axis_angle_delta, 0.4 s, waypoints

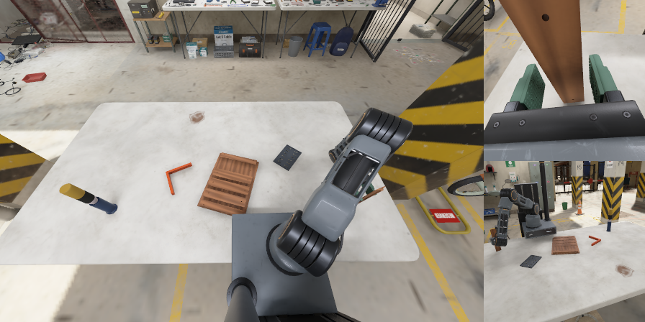R 239 -338 111, -92 -30 -24, -31 95 0, 59. Base. Camera 10 164 733, 55 -2 -83, -3 -100 0

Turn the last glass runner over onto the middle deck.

position: 0.3 0.1 -1.1; rotation: -0.29 0.96 -0.01 7.1
base: 0.0 0.0 0.0
